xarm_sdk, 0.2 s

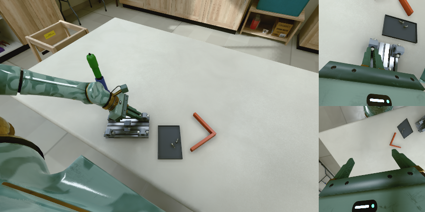R 369 -183 467, 1 0 -100, 0 100 0, 110. L 418 312 42, 37 -59 -72, -86 -51 -2, 8. Base. Camera 131 38 606, 53 31 -79, 50 -87 0
right.set_servo_cartesian([369.0, -182.6, 467.4, 179.8, 0.5, -179.8])
right.set_gripper_position(850)
left.set_servo_cartesian([417.7, 311.9, 41.8, -178.3, -44.2, -60.2])
left.set_gripper_position(63)
base.move(0.0, 0.0, 0.0)

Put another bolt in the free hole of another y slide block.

right.set_servo_cartesian([368.9, -182.8, 467.4, 179.8, 0.5, -179.8])
left.set_servo_cartesian([417.7, 311.9, 41.6, -178.3, -44.2, -60.2])
left.set_gripper_position(1)
